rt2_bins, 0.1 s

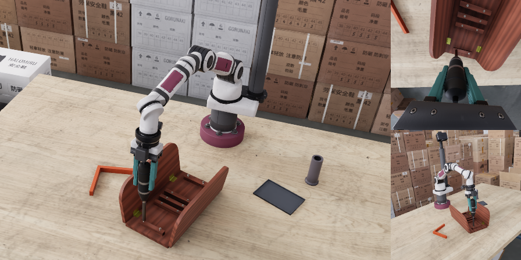R 554 -127 187, 13 -2 -99, 14 99 0, 37. Camera 1606 226 1195, -79 -16 -59, -25 97 7

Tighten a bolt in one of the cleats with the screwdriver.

0 128 129 128 128 128 128 167
